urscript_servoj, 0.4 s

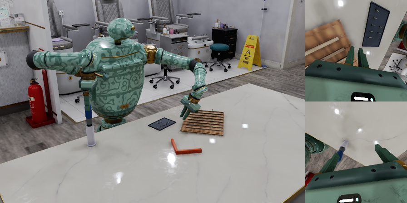R joints 148 64 -122 106 -108 115 -51, 465 -361 282, 0 0 -100, 76 -64 0, 110. L joints 89 44 -90 88 138 -104 -7, 481 208 58, -35 -24 -91, -92 -9 38, 13. Torso joints 239. Base. Camera 1684 -902 816, -75 55 -38, 59 80 0
servoj([2.5759, 1.1152, -2.1370, 1.8448, -1.8863, 2.0137, -0.8970]) # right
rq_move(0) # right
servoj([1.5471, 0.7681, -1.5686, 1.5427, 2.4002, -1.8135, -0.1263]) # left
rq_move(225) # left
set_torso([0.239])
set_base([0.000, 0.000, 0.0000])

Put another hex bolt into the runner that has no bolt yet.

servoj([2.5760, 1.1158, -2.1375, 1.8480, -1.8886, 2.0124, -0.8948]) # right
servoj([1.4758, 0.6547, -1.4903, 1.5042, 2.5483, -2.0875, -0.6930]) # left
